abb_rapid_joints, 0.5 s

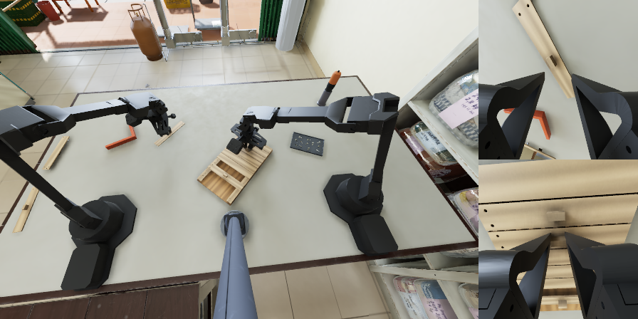R joints 56 28 88 1 64 99, 314 -84 31, -1 1 -100, -67 -74 0, 17. L joints 33 17 102 -17 58 -33, 440 282 57, 20 16 -97, -94 -25 -24, 34. Head -6 60. Camera -94 -7 652, 50 -5 -87, -10 -100 0
T_ROB_R: MoveAbsJ [56.5,27.6,88.2,0.6,64.1,98.6], vmax, fine, tool0;
T_ROB_R: g_MoveTo 16.7;
T_ROB_L: MoveAbsJ [33.1,16.6,102.2,-17.0,57.8,-32.9], vmax, fine, tool0;
T_ROB_L: g_MoveTo 34.4;
Set_head [-5.6,60.0];

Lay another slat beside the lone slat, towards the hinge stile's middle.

T_ROB_R: g_MoveTo 12.5;
T_ROB_L: MoveAbsJ [27.2,20.3,94.7,-4.6,63.2,-88.6], vmax, fine, tool0;
